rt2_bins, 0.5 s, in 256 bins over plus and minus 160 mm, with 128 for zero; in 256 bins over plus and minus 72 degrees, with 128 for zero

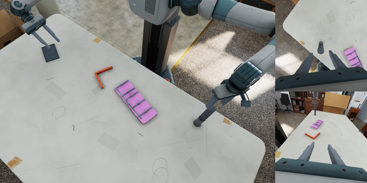R 563 -352 213, 0 84 -54, 100 0 0, 60. L 374 606 283, 0 -1 -100, 79 -62 0, 70. Base. Camera 890 502 1056, -39 -26 -88, -60 80 3

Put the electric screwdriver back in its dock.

1 128 128 128 128 128 128 135 128 128 128 128 128 128 116 128 128 128
